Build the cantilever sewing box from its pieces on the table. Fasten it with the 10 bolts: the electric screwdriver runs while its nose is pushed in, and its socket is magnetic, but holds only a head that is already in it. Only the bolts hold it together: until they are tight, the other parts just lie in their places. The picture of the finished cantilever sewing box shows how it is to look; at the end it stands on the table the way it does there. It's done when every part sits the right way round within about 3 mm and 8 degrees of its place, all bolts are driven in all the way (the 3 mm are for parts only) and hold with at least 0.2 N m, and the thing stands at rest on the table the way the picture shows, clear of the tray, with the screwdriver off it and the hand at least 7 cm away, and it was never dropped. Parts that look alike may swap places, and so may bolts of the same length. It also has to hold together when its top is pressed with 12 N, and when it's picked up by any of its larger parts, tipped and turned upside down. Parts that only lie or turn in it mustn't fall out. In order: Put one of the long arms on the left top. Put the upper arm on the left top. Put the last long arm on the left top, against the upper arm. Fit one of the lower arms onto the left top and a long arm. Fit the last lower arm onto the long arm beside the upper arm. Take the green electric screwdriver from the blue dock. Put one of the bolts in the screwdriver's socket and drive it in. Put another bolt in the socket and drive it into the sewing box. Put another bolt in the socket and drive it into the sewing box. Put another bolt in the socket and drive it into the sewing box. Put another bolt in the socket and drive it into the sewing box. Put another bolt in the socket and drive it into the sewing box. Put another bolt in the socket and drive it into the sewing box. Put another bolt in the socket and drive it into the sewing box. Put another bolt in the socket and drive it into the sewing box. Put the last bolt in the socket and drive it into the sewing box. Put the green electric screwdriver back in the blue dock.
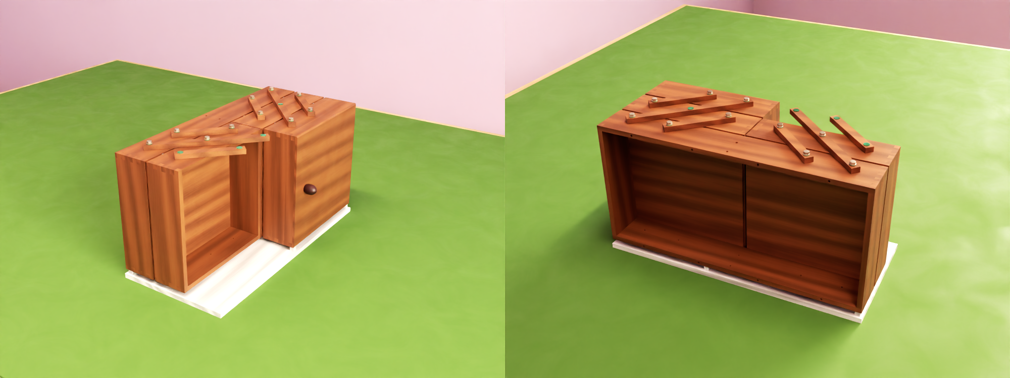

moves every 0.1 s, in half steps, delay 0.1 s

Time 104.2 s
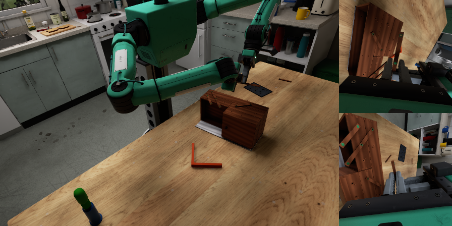C538 R563630456537564568531423556005e451603405 L570630451469577444463436432009e628558560

hold
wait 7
R499498503499500498521
hold
hold
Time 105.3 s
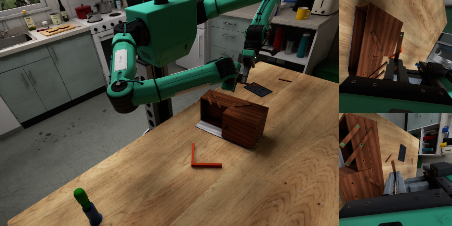C538 R563630456537564567531423556013e451603405 L570630451469577444463436432008e628558560

hold
R496496498
R491488489
R480480477497500502500
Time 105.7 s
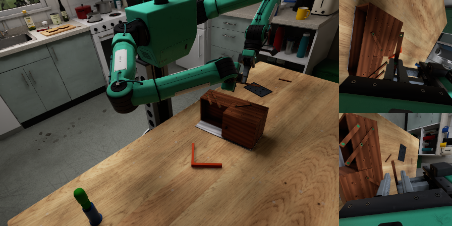C538 R562630455537564567531423556026e450603405 L570630451469577444463436432008e628558560

R461474464493500504500
R441480453488500507500 L498502501503498498500
R425496444479500512500e446464494 L501506497508492498500e488486479
R414510441474500515500 L502516492516486496500
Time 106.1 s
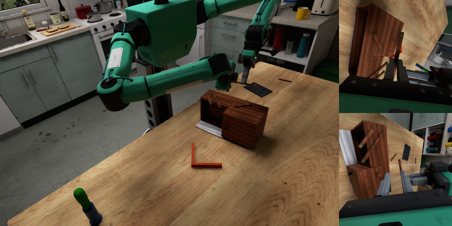C538 R553626447534570562534429561026e443600403 L570631451470578445463438431008e628558560

R409516441472498516500 L503524489523482496500
R407518442470498517500 L504528486528478493500
R407518442470500517500e437470506 L505528484528476493500
R406516440470500517500 L506528483528476493500
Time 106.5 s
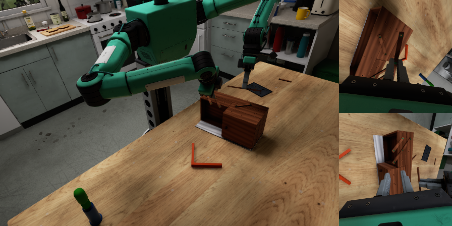C538 R534630433525585546541447575026e429593403 L571636448480588456473452416008e623554550

R408516439470500517500 L507530484528476493500
R411514440470500517500 L507528487528478493500
R409512441469500518500 L505524488528478493500
R410512443470500517500 L505526488529476495500
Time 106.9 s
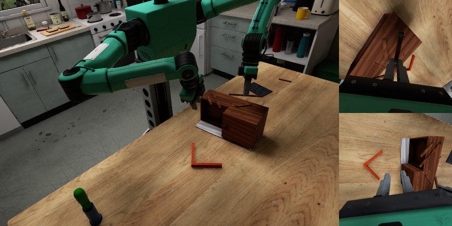C538 R514633420515595526546470583026e415588406 L573642444491596474486473405008e616551537

R411512445470500517500e446486519 L505530488528476493500
R418512448474498515500 L506536490528478493500
R427510456479498512500 L506542490524482493500
R444508470484500509500 L505542493516486496500
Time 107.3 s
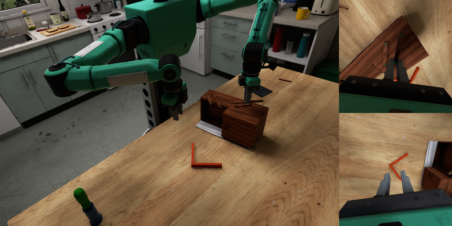C538 R495636408504600507547492588026e402585410 L574650441498600494503494400008e608553523

R467502482488500507500 L503530498508492498500
R483500494 L502518503
hold
hold
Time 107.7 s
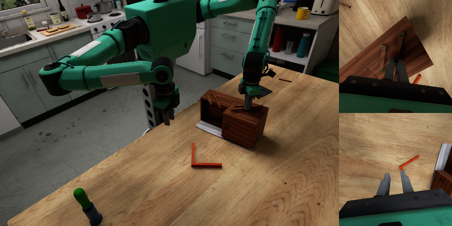C538 R489637404500600500548500588026e396585413 L574656440500600500508500400008e605558518

hold
hold
hold
hold
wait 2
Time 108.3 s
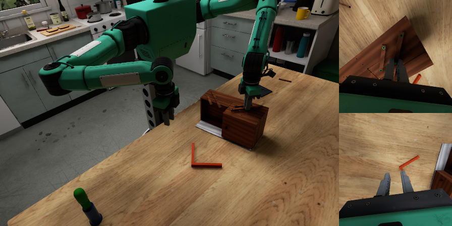C538 R489637404500600500548500588026e396585413 L574656440500600500507500400008e605558518

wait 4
L499502503
L499508503
L498514501
L498512501
L499508503
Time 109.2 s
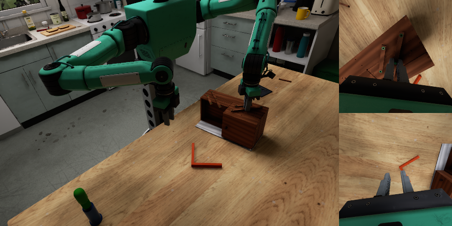C538 R489637404500600500548500588026e396585413 L574658440500600500507500400008e605560517

hold
hold
hold
hold
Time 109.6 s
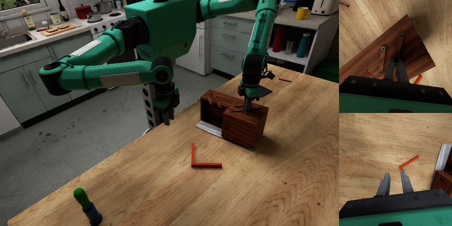C538 R489637404500600500548500588026e396585413 L574658440499600500507500400008e605560517

hold
L501504502498500501515
L501504502498500501513
hold
R499496503
L499500503
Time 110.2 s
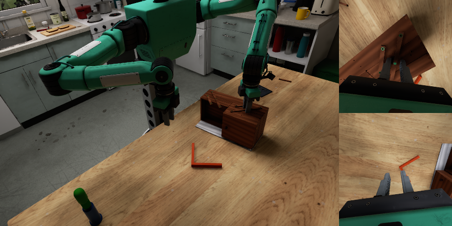C538 R489637404500600500548500588026e396585413 L574659440499600500507500400021e605560517

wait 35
L499494503
L498482504500500500509
L502466515500506500500
L509454532500516500500
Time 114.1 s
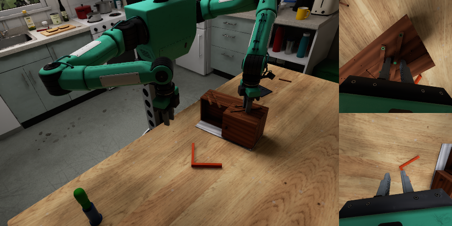C538 R489637404500600500548500588026e396585413 L574657440499600500507500400030e605560517

L518458547500526500500e524472539
L523472556500534500500
L526484561500536500500
L527490563500536500500
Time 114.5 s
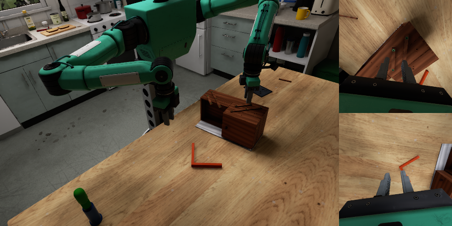C538 R489637404500600500548500588026e396585413 L577650448499600500489500401030e610554526

L527492563500536500500e531492551
L523492561500538500500
L520498560500538500500
L519506558500536500500
